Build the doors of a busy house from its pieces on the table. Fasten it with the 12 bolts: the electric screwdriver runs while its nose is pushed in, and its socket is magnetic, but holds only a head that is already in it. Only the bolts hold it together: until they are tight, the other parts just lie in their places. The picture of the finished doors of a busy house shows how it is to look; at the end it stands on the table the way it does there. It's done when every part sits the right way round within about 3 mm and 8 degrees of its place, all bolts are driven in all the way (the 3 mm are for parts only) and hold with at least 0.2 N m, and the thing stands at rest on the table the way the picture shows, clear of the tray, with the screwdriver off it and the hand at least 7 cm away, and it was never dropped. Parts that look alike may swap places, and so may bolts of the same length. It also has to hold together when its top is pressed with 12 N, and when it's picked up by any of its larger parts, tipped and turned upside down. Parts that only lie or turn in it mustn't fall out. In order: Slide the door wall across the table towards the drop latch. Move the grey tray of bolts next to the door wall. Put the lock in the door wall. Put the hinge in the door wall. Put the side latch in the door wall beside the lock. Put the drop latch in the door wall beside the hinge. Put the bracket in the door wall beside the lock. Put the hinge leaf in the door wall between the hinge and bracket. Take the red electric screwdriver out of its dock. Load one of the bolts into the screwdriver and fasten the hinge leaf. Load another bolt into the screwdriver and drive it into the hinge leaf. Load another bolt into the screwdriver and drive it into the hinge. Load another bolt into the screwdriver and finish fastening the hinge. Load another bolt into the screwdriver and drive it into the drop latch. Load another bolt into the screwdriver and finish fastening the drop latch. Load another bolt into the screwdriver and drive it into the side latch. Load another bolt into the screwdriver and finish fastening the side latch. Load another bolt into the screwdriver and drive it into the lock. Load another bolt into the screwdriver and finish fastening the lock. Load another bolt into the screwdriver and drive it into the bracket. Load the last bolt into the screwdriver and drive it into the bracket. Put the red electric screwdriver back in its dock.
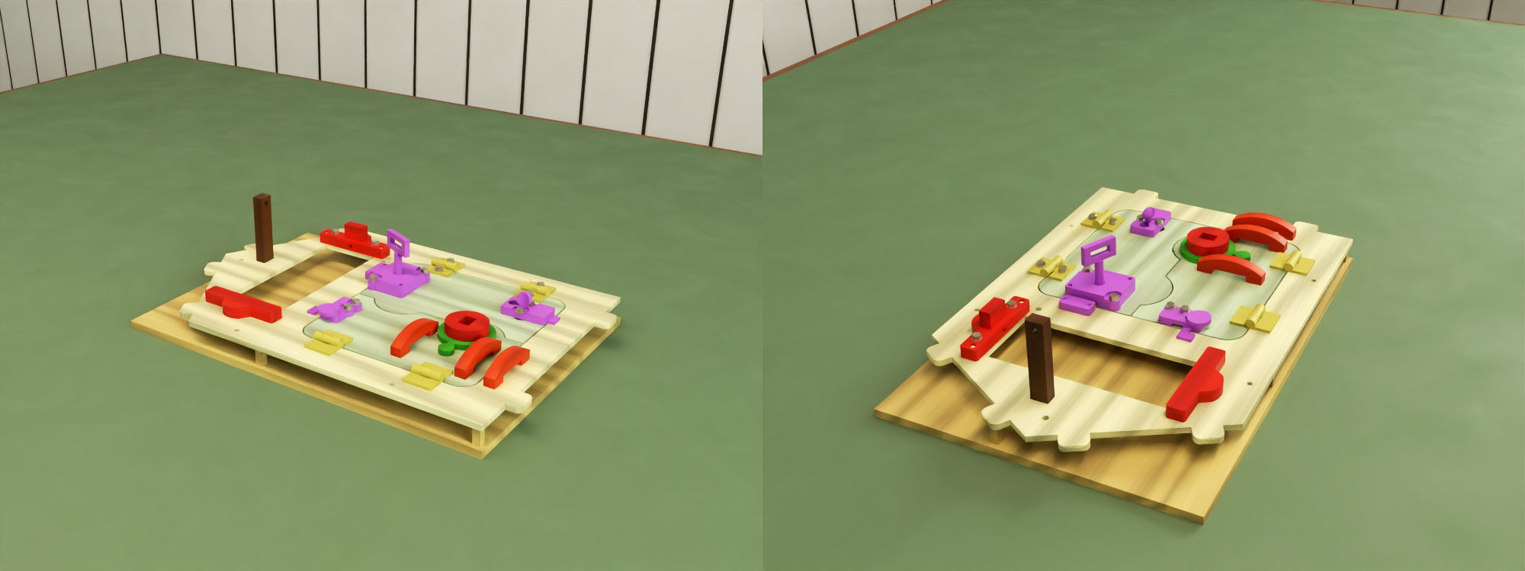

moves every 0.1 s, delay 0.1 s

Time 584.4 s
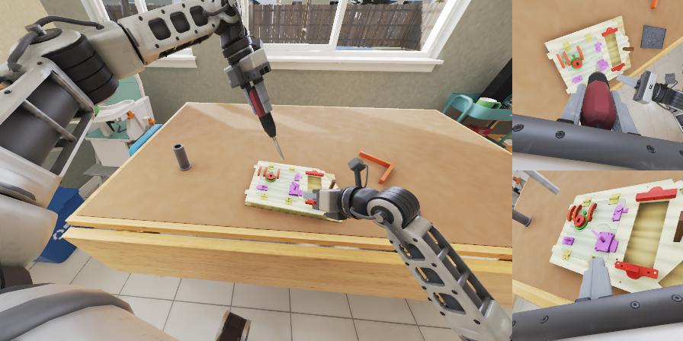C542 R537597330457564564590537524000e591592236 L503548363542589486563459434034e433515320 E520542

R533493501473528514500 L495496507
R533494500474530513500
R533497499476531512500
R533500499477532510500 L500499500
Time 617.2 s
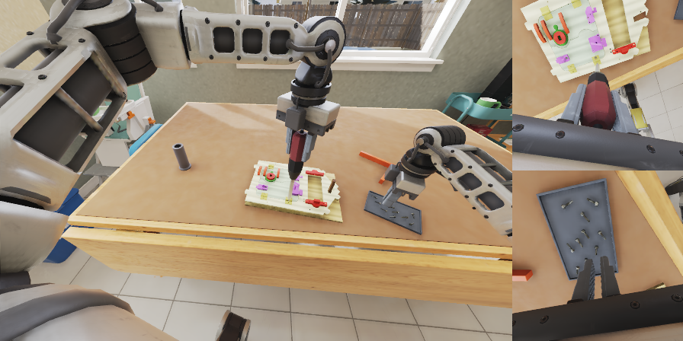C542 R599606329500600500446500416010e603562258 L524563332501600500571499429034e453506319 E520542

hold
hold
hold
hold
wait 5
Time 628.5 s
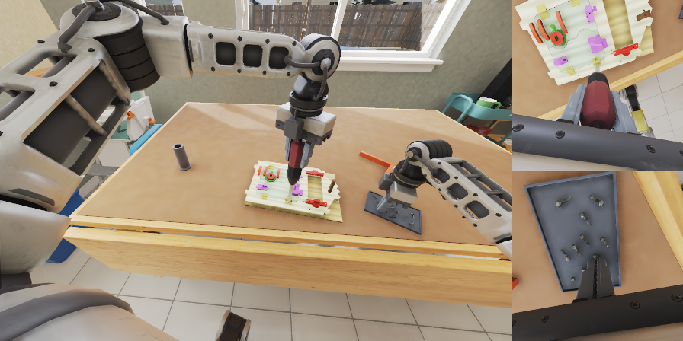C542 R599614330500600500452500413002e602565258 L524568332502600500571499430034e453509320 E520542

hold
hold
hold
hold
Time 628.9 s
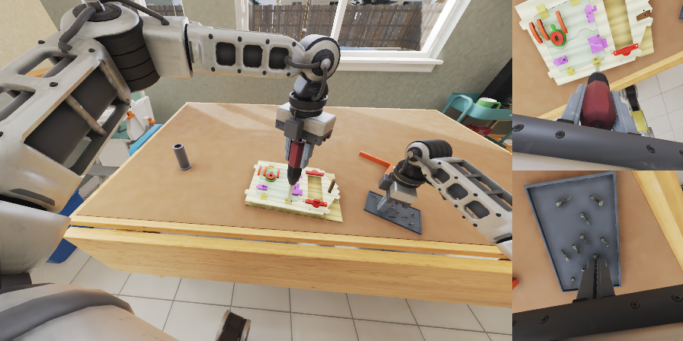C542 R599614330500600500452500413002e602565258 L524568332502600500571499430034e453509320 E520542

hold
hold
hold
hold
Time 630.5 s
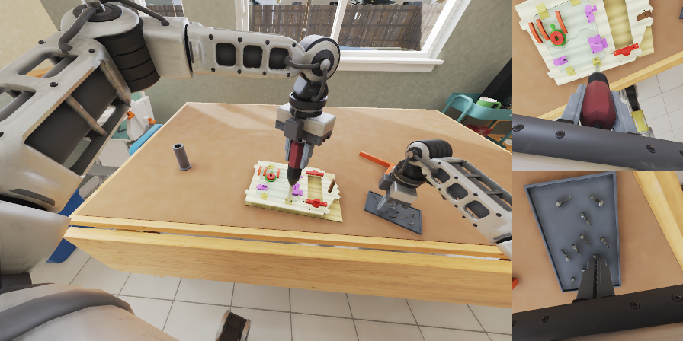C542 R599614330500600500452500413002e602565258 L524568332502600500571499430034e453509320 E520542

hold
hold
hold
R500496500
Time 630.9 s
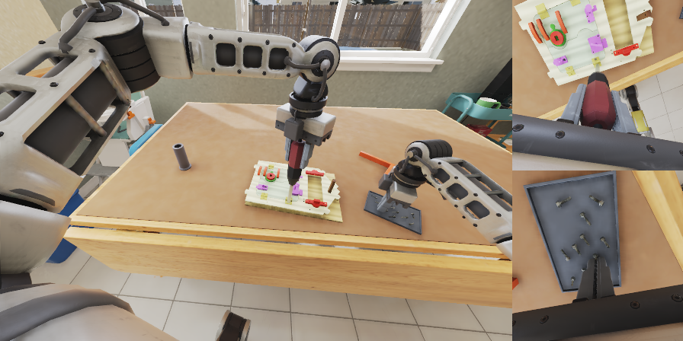C542 R599614330500600500452500413002e602565258 L524569332502600500571499430034e453509320 E520542

R499486500 L500503500
R496476500501495501500 L500504500
R490470499503486502500e505495498
R483469499505475504500 L499504500
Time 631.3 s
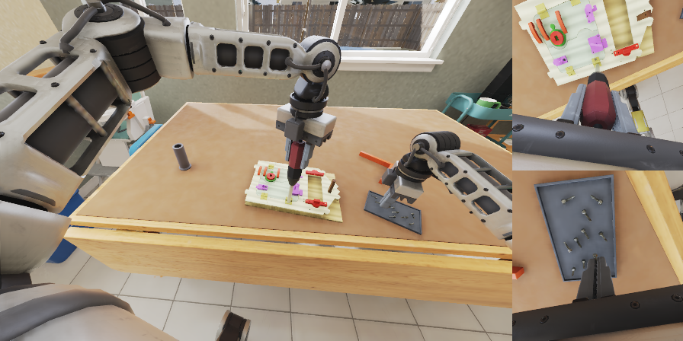C542 R597607329499600501457501410002e603563258 L525569332501600500571499430034e453509320 E520542

R477472500506466506500
R474474501507462506500
R473476500508460506500
R473478499509460506500 L499504501
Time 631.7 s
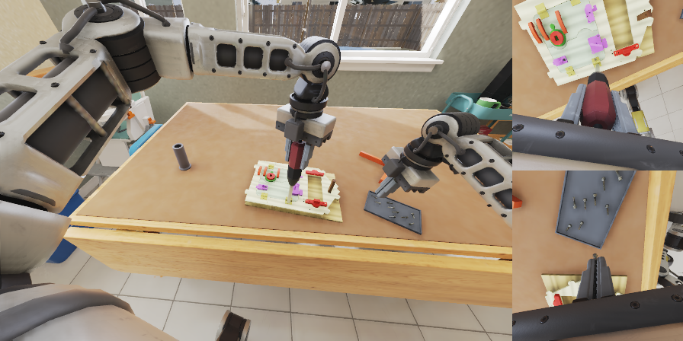C542 R587595329489599508506509401002e606560256 L524569332501600500571499430034e453509320 E520542

R473480500510460505500
R473482501511460505500 L499504500
R473486501513460504500
R473490501515461504500 L499504500
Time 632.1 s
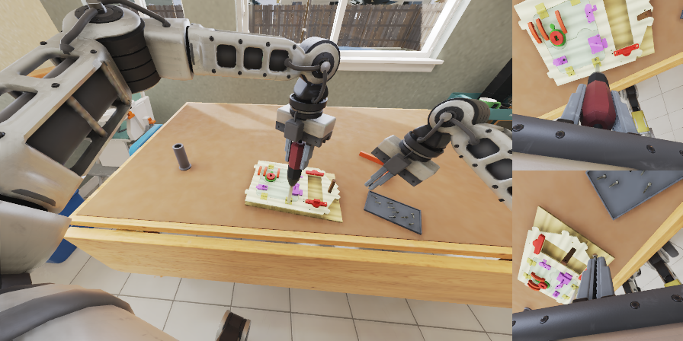C542 R575586329475596513560526424002e606559257 L524569332501600500571499430034e453509320 E520542

R473495500516462503500 L500504500
R472499499517462503500 L500505500
R472503499518463502500e496512497
R473506500519464502500
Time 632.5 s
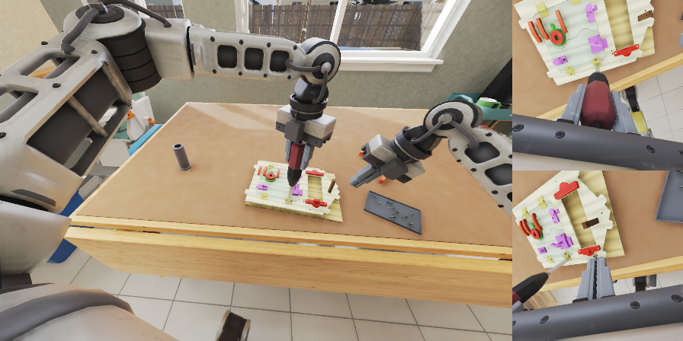C542 R563584329462591518588541478002e606560256 L525569332501600500572499430034e453509320 E520542

R472509500521464501500
R472511500522464501500 L500505500
R472515499523465500500
R473518499525466500500
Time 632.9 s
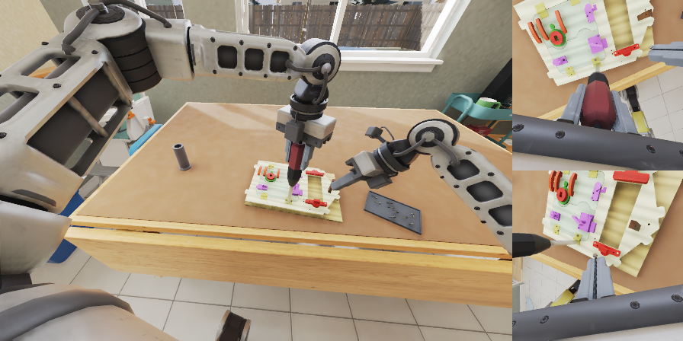C542 R551588329450584522583540539002e604566254 L525570332501600500571500430034e453509320 E520542

R474521498526467500500 L499505500
R475522498525469500500
R477523499523471500500 L499506501
R481522499519476500500
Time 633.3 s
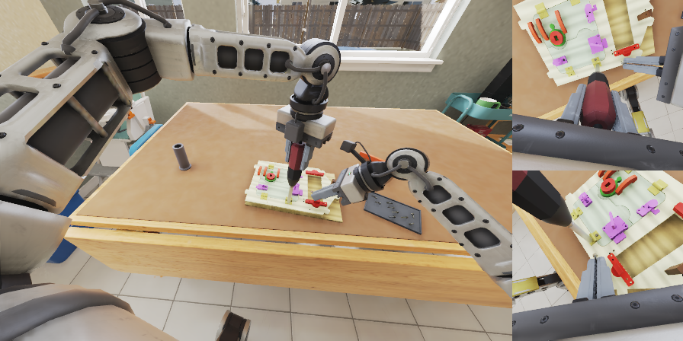C542 R539597328439575525553515584002e602574250 L525570332501600500571500430034e453509320 E520542

R487520499513484500500
R493517499507492500500
R498514500503497500500
R500511500
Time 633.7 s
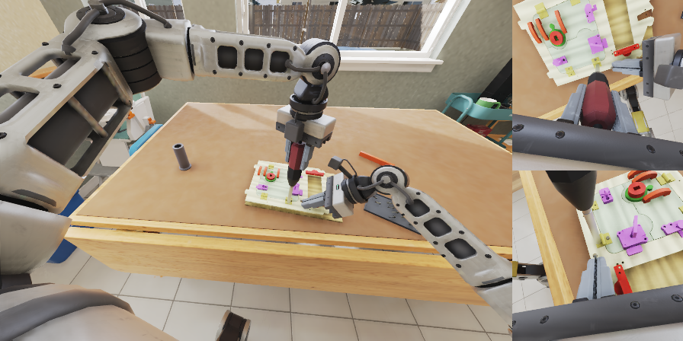C542 R534606327433571524534500594002e599579248 L525570332501600500571499430034e453510320 E520542

R501508500
R500505500
hold
hold
hold
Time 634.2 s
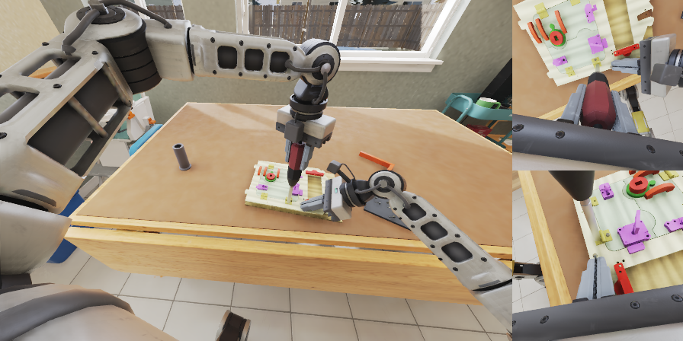C542 R534608327433570524534500594002e598579248 L525570332501600500571499430034e453510321 E520542

hold
hold
hold
hold
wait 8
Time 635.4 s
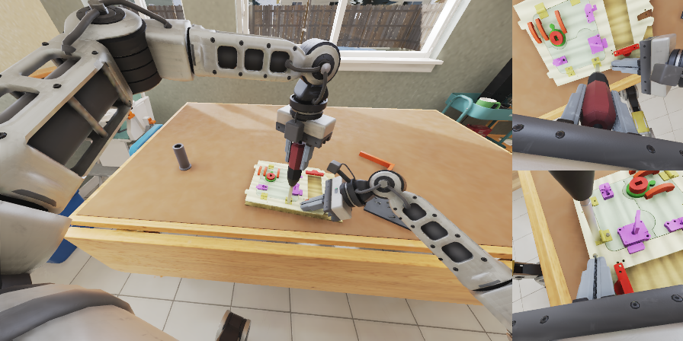C542 R534607327433570524534500594002e598579248 L525570332501600500571499430034e453510321 E520542

hold
hold
hold
hold
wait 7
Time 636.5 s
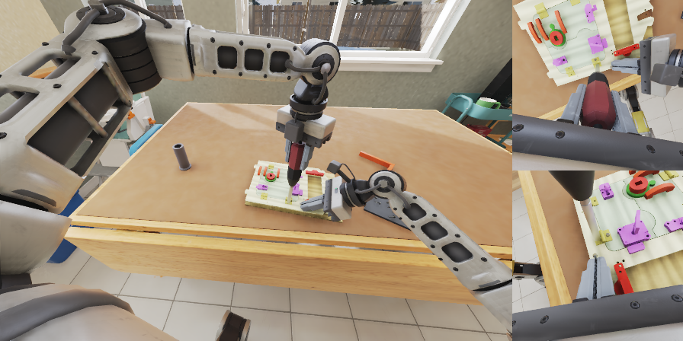C542 R534607327433570524534500594002e598579248 L525570332501600500571499430034e453510321 E520542

hold
hold
hold
hold
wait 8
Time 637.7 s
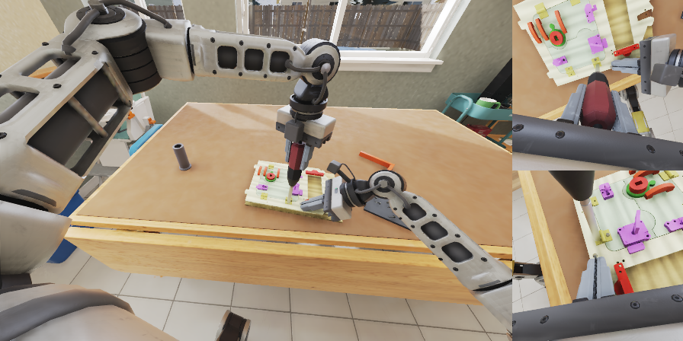C542 R534607327433570524534500594002e598579248 L525570332501600500571499430034e453510320 E520542

hold
hold
hold
hold
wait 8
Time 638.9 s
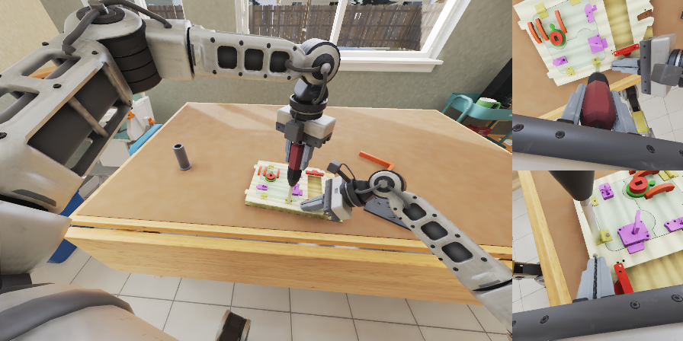C542 R534607327433570524534500594002e598579248 L525570332501600500571499430034e453510320 E520542

hold
hold
hold
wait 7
L499505500
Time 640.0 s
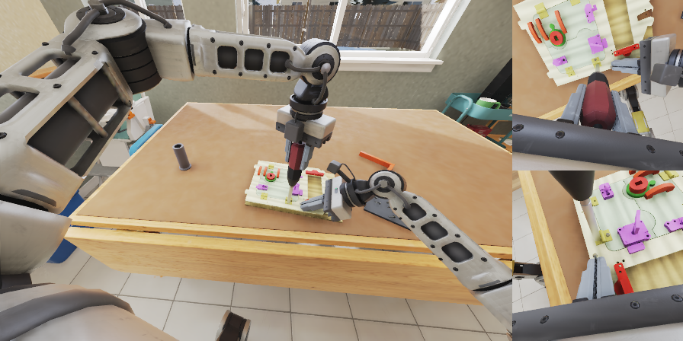C542 R534607327433570524534500594002e598579248 L525570332501600500571499430034e453510320 E520542

L499500501
L499495501
L499490501
L499483500
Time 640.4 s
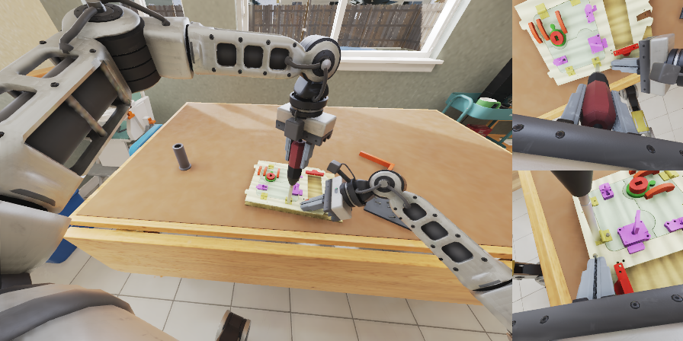C542 R534607327433570524534500594002e598579248 L524568332501600500571499430034e453509320 E520542

R501504500 L499471501500500500500
L499472500500500499500
L500484501
R501501500 L500496501
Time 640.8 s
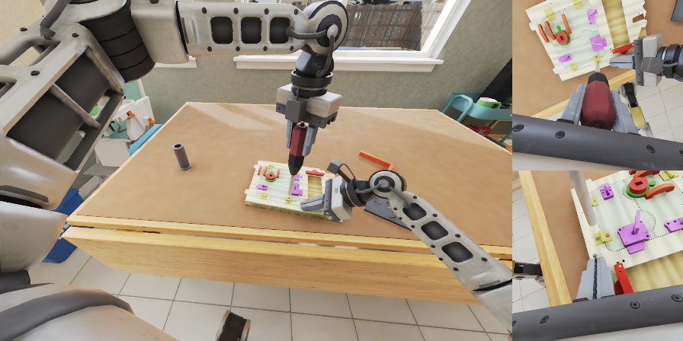C542 R534607327433570524534500594002e598579248 L524558332502600500571499430034e452505319 E520542

R503493499
R504483499
R504473501 L500498499
R502468505 Le500496499
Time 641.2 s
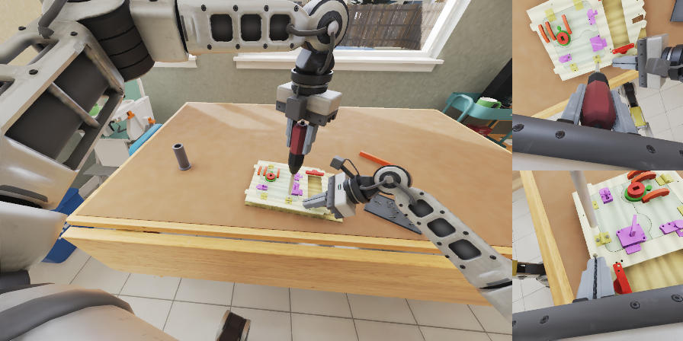C542 R536603327434571524534500594002e599578248 L524558332502600500571499430034e452505319 E520542

R498463510e497487517
R495460515 L496497505499500498500
R495460519 L487491519497500492500
R494466525 L479488531495499487500
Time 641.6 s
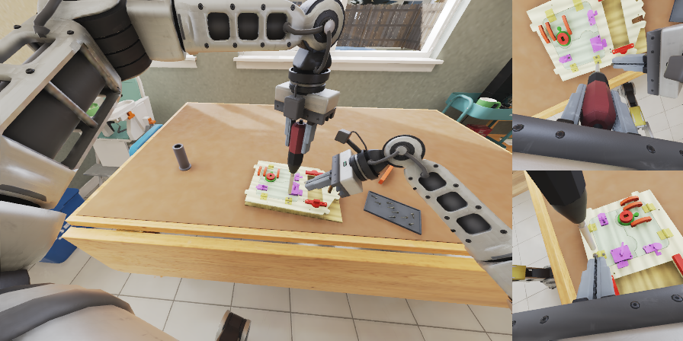C542 R535586332433571524534500594002e599572255 L523558334504600499571496430034e451505319 E520542

R490482533 L476491537495500484500
R488499538 L476495538494500483500
R490516536 L474495538494500484500
R492527530 L474494537495499484500
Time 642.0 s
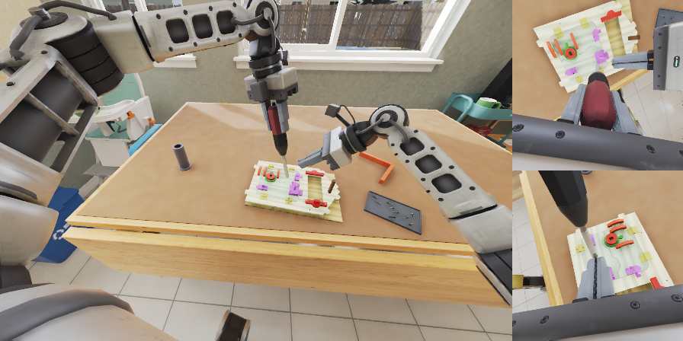C542 R531581346433571523533501594002e591564267 L512554350528596490568473431034e437511320 E520542

R494533522 L478496535495499485500
R496531516 L484500528496500488500
R497527511 L495508514498500493500
R498519507 L502510502
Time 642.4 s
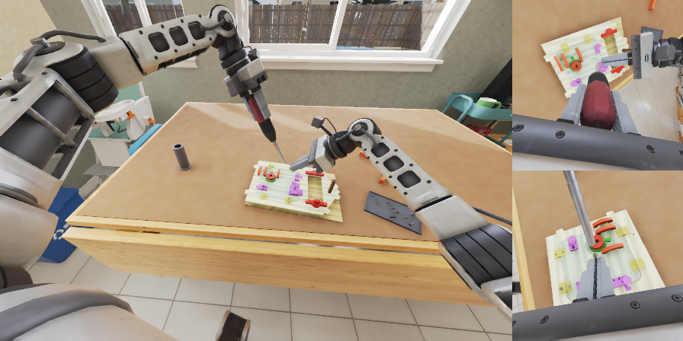C542 R528594355433571523534500594002e582564272 L504554363546587484561456434034e430518320 E520542

L503506499
R500502500
hold
hold
R500500500
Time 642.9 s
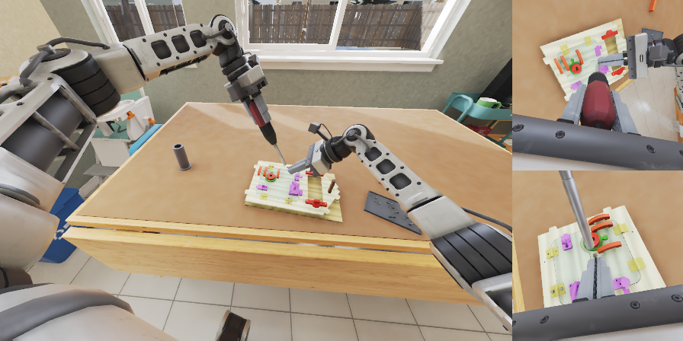C542 R528597356433571524534500594002e580565273 L505557363547587484561455434034e430520321 E520542

hold
L500498499500500499500
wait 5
L500499500
hold
hold
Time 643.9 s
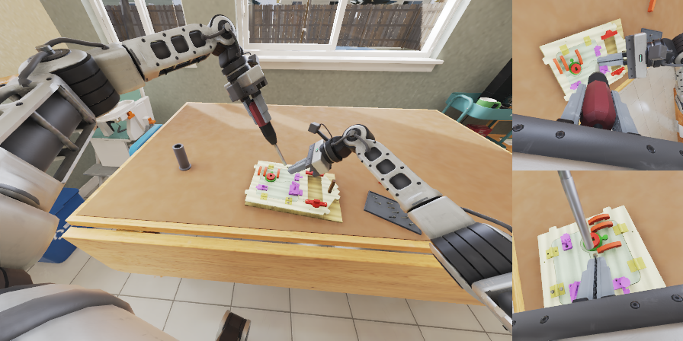C542 R528597356433571524534500594002e580565273 L505557363547587484561455434034e430520321 E520542

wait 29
L500499500
L502500500
L504501500
R500499500 L505502500
L504502499
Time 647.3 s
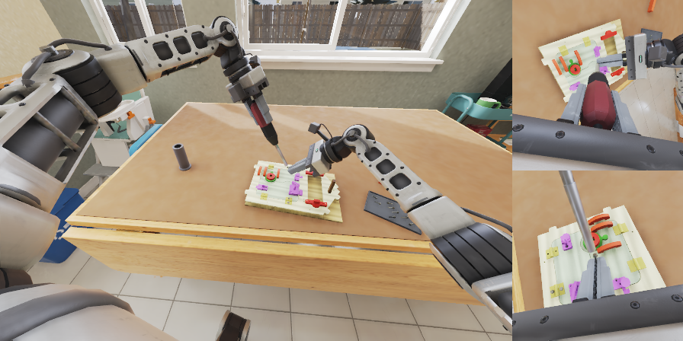C542 R528597356433571524534500594002e580565273 L506557363547587484560455434034e430521321 E520542

L503502499
L502502499
L501502500
L500502500
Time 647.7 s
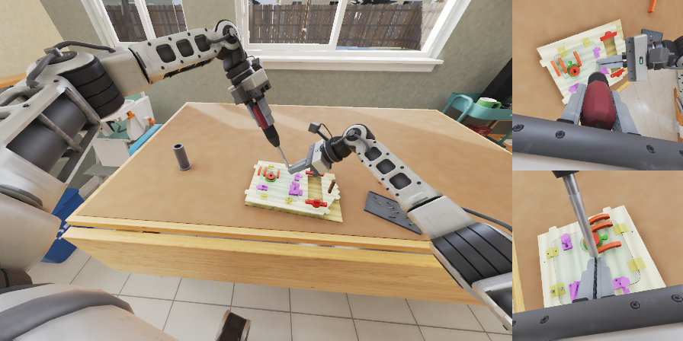C542 R528597356434571524534500594002e580565273 L507559363547587485561455434034e431521321 E520542

L499502500
L499502500
L498502500
R500498500501500502500 L498502500
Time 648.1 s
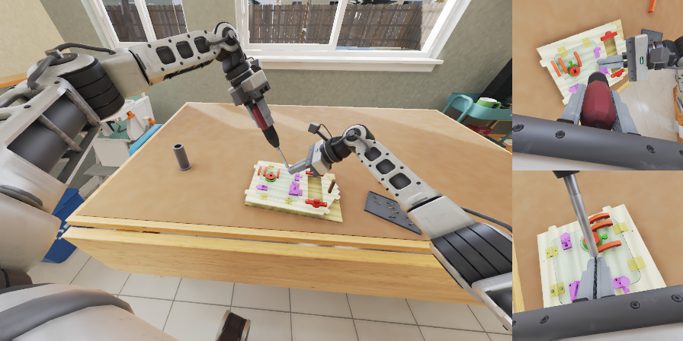C542 R528598356434571524534500594002e580565273 L507559364548586484560455434034e431522321 E520542

R500498500502500505500 L500501500
R499498500502500509500 L502501499
R499498500502500510500 L502500499
R498498500503501509500 L502501499
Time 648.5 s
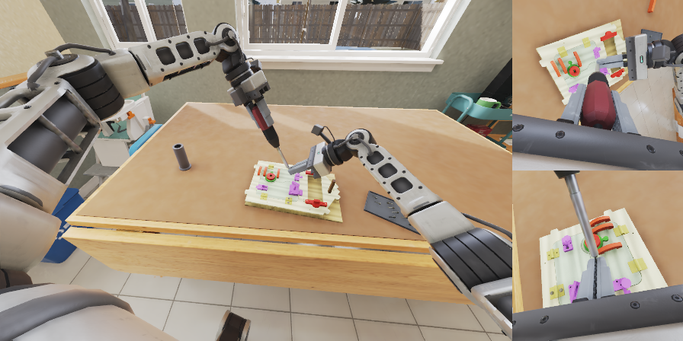C542 R528598356427564525534502594002e580568271 L507559363548586484560455434034e431522321 E520542

R499498500502501506500 L503503499
L504504498
L505505498
L504505498
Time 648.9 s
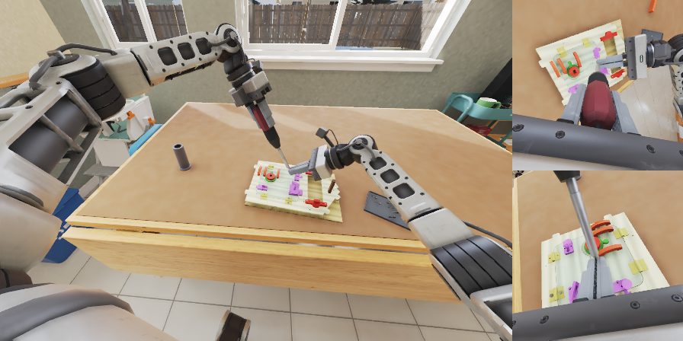C542 R528598356424560527535502594002e580569270 L508560363548587485560455434034e431522321 E520542

hold
hold
L499499500
L497497500
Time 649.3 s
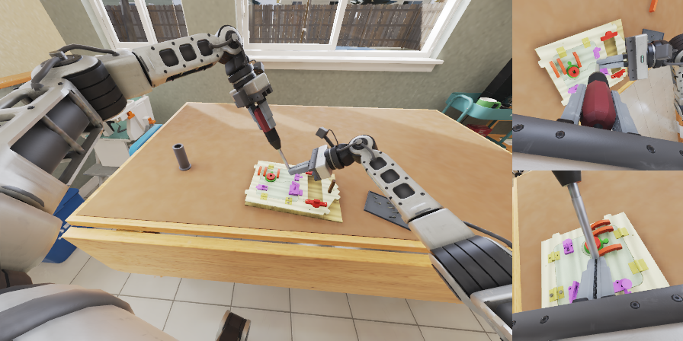C542 R528598356425560527535502594002e580569270 L508561363547587484561455434034e432522321 E520542

L498497500
hold
R500500500
hold
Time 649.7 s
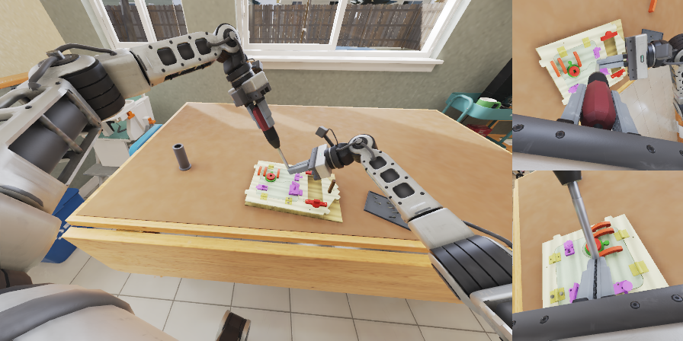C542 R527597356424559527535502594002e580569270 L507560363548587484560455434034e431522321 E520542

hold
hold
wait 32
R500500500500500500515
R500500500500500500508
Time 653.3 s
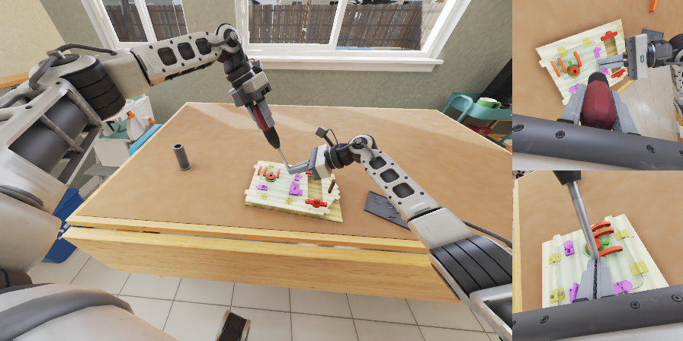C542 R527598356424559527535502594017e580569271 L507560363547587484561455434034e431522321 E520542

hold
hold
R501499499 L499497500
R507494496 L495489501
R511488491500501500500 L492483499501500502500
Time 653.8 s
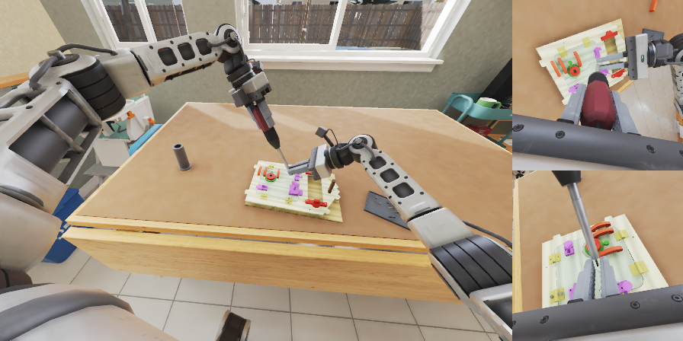C542 R527597356424559527534502594010e580569270 L507560363547587484561455434034e431522321 E520542

R503485484501505501500 L494485486503500510500e498481496
R491485477502509502500e518521474 L498492472506500517500
R481490471502512503500 L501497461508501522500
R476497470503514503503 L501501458508501524500
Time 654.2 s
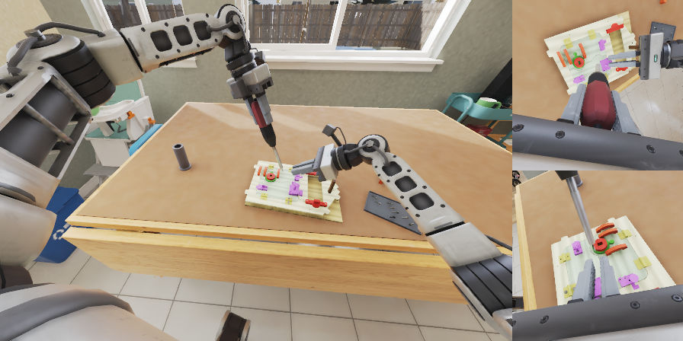C542 R528592350426558533541501591010e587574263 L505555357534593489566468432034e430515320 E520542

R474506470503513504503 L501506463507500521500
R474513471503512504487 L500512472506500516500
R476519474502511504500 L500516485503500509500
R480520478502509504500 L501516495
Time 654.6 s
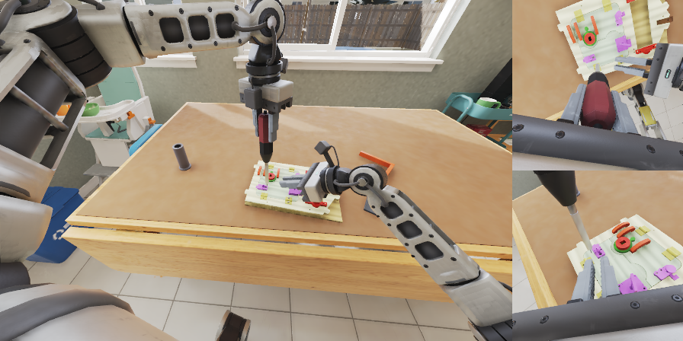C542 R518594337431553550559499581000e590584250 L506558342504600500571497430034e436507319 E520542

R486516484502507503500 L501510499
R490511489501505501500
R495506494
hold
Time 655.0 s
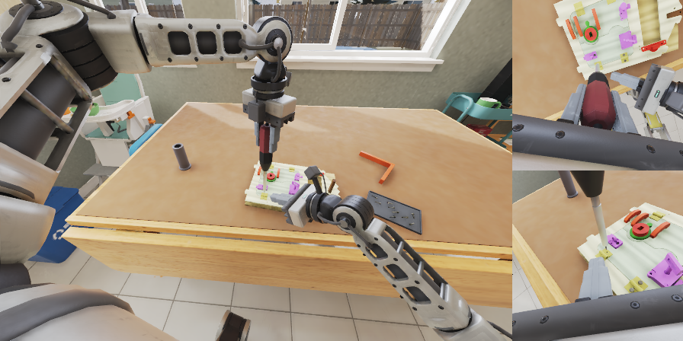C542 R511600330436549559568500574000e587592240 L506563340501600501571500430034e436509319 E520542

hold
hold
hold
hold
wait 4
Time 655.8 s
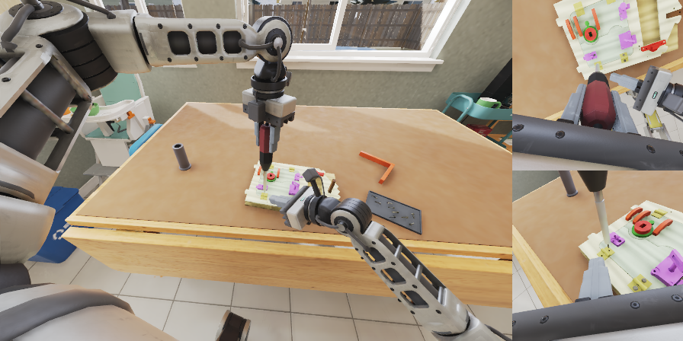C542 R511601329436549559568500574000e587593240 L506563340501600501571499430034e436509319 E520542

hold
hold
hold
hold
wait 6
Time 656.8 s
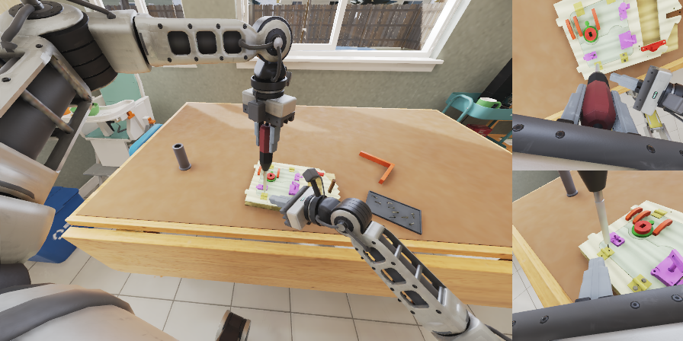C542 R511601329436549559568500574000e587593240 L506563340501600501571499430034e436509319 E520542

hold
hold
hold
hold
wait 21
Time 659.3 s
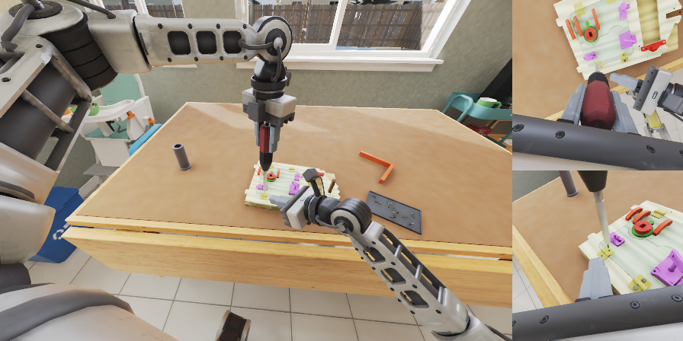C542 R511601329436549559568500574000e587593240 L506563340501600501571499430034e436509319 E520542

hold
hold
hold
hold
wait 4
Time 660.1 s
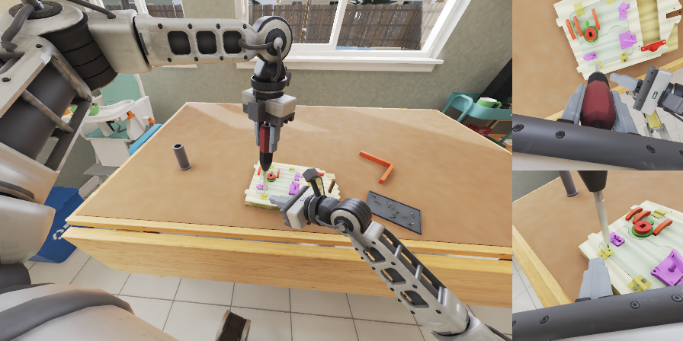C542 R511601329436549559568500574000e587593240 L506563340501600501571499430034e436509319 E520542

hold
hold
hold
hold
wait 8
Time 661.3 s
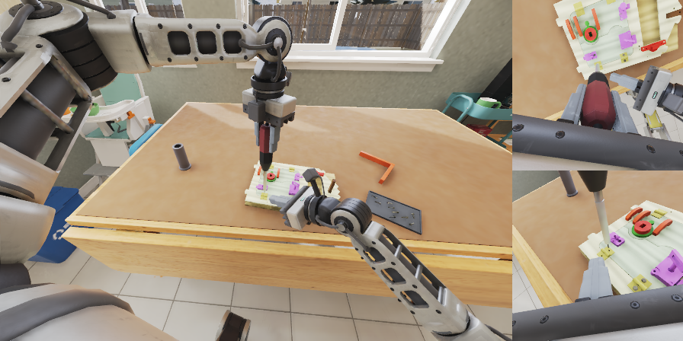C542 R511601329436549559568500574000e587593240 L506563340501600501571499430034e436509319 E520542

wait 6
R499500500
R494502505
R488505511
R485506514
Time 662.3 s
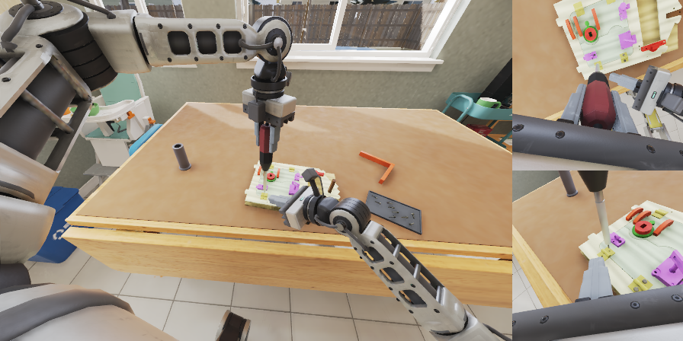C542 R510602330436549559568500574000e586593241 L506563340501600501571500430034e436509319 E520542

R486507514501500500500
R490507509 L500500500
R495507504 L500502500
R498505501 L500503500
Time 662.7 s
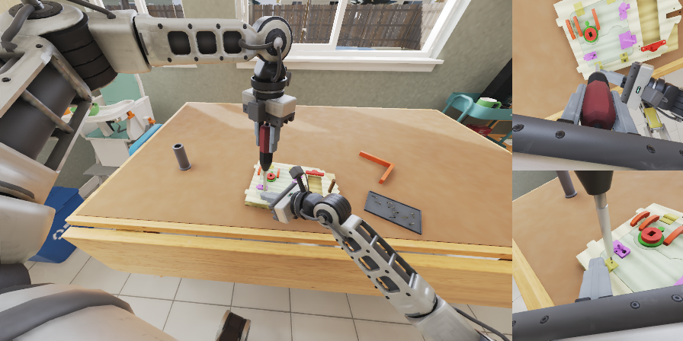C542 R504605336436548559568500574000e580593245 L506563340501600501571499430034e437509319 E520542

R500505500 L500502500
R501504499 L500502499
R501504499 L500502499
R500503499 L500501500
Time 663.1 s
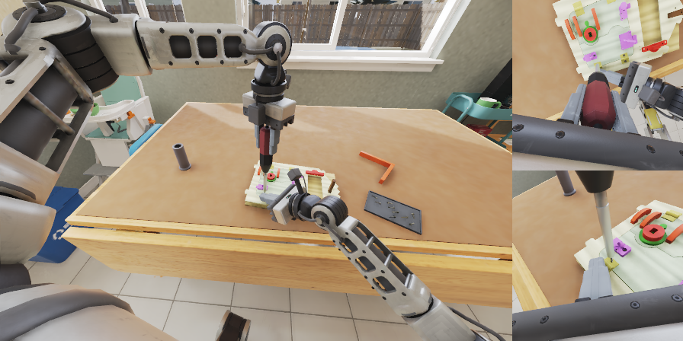C542 R504607336436548559568499574000e580594245 L506565340501600501571499430034e436510319 E520542

L500501500
L500501500
L500501500
hold
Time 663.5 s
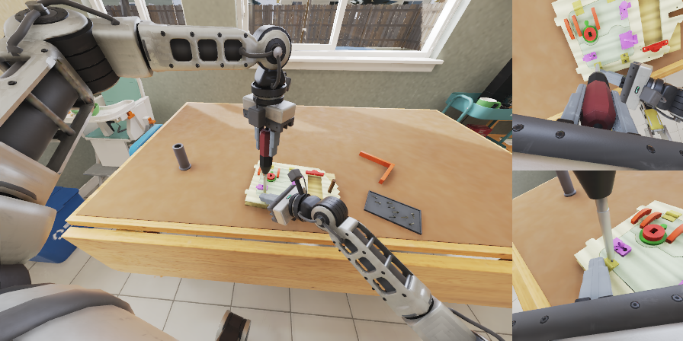C542 R504607336436548560568499574000e579594245 L506566340501600501571500430034e436510320 E520542

hold
hold
hold
hold
hold
hold
L500499500
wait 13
